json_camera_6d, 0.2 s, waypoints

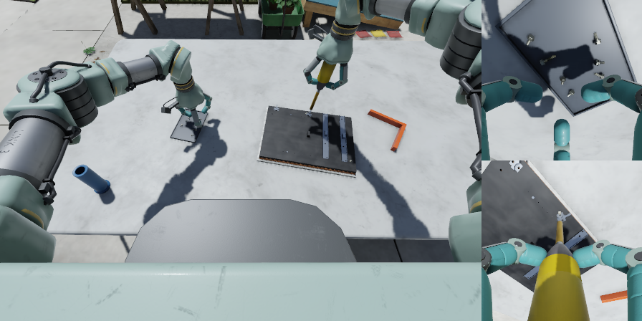R 258 -243 662, 1 52 85, 99 -10 5, 28, tips 0 -25 132, 18 10 132, -18 10 132. L -156 -157 767, 8 46 89, -96 -21 19, 43, tips 0 30 133, 26 -15 133, -26 -15 133. Base. Head 0 59. Camera 1368, 0 -52 -86
{"right": {"position": [0.258, -0.243, 0.662], "rotation": [-0.115, -0.846, 0.520, 0.993, -0.102, 0.054], "gripper": 0.028, "thumb": [0.000, -0.025, 0.132], "index": [0.018, 0.010, 0.132], "middle": [-0.018, 0.010, 0.132]}, "left": {"position": [-0.156, -0.157, 0.767], "rotation": [-0.278, 0.863, -0.422, -0.957, -0.214, 0.194], "gripper": 0.043, "thumb": [0.000, 0.030, 0.133], "index": [0.026, -0.015, 0.133], "middle": [-0.026, -0.015, 0.133]}, "base": [0.000, 0.000, 0.000], "head": [0.000, 1.021]}

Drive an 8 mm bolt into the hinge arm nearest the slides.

{"right": {"position": [0.257, -0.246, 0.679], "rotation": [-0.116, -0.845, 0.521, 0.993, -0.107, 0.047], "gripper": 0.013, "thumb": [0.001, -0.004, 0.119], "index": [-0.008, -0.007, 0.107], "middle": [0.005, -0.002, 0.113]}, "left": {"position": [-0.156, -0.157, 0.767], "rotation": [-0.278, 0.863, -0.422, -0.957, -0.214, 0.194], "gripper": 0.044, "thumb": [0.000, 0.030, 0.133], "index": [0.026, -0.015, 0.133], "middle": [-0.026, -0.015, 0.133]}, "base": [0.000, 0.000, 0.000], "head": [0.000, 1.021]}
